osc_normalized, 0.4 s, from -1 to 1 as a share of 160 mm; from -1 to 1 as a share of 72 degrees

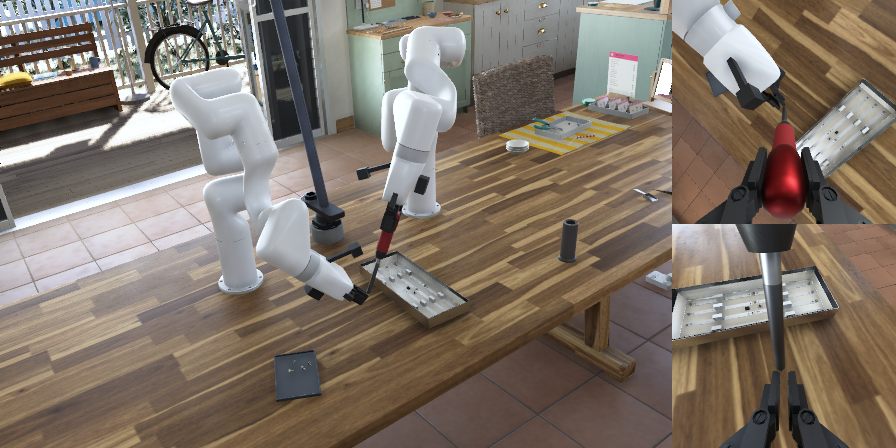R 430 -188 87, 18 69 -70, 96 -28 -2, 8. L 453 -90 264, -8 -34 -94, -63 75 -22, 35. Camera 1476 -857 920, -76 46 -46, 55 83 -8

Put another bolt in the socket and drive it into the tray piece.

[0.042, -0.141, 0.056, 0.011, 0.180, -0.181, 0.80, -0.011, 0.044, 0.045, 0.024, 0.009, 0.040, 1.00]
